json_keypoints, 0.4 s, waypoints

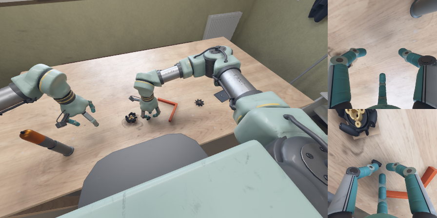R 451 -70 788, 0 -1 -100, 45 -89 1, 21, tips 0 -19 146, 16 9 147, -16 9 147. L 471 221 869, -1 0 -100, -16 99 0, 83, tips 0 50 147, 43 -25 146, -43 -24 146. Base. Camera 95 -23 1347, 54 -19 -82, -33 -94 0
{"right": {"points": [451.5, -68.8, 908.5, 441.7, -51.3, 788.3, 460.4, -88.3, 788.6], "thumb": [0.0, -19.0, 146.5], "index": [16.3, 9.1, 146.5], "middle": [-16.1, 9.2, 146.6]}, "left": {"points": [471.6, 221.1, 988.6, 462.5, 272.2, 868.7, 479.0, 170.3, 868.5], "thumb": [0.0, 49.9, 146.6], "index": [42.8, -24.7, 146.0], "middle": [-43.1, -24.5, 146.2]}, "base": [0.0, 0.0, 0.000]}

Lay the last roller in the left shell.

{"right": {"points": [457.0, -67.0, 905.5, 447.3, -49.4, 785.5, 465.5, -86.0, 785.6], "thumb": [0.0, -18.3, 146.4], "index": [16.5, 9.4, 146.9], "middle": [-16.4, 9.4, 146.7]}, "left": {"points": [471.8, 221.0, 988.5, 462.7, 272.4, 868.7, 479.2, 170.0, 868.3], "thumb": [0.0, 50.1, 146.6], "index": [43.1, -25.0, 146.0], "middle": [-43.4, -24.6, 146.2]}, "base": [0.0, 0.2, 0.000]}
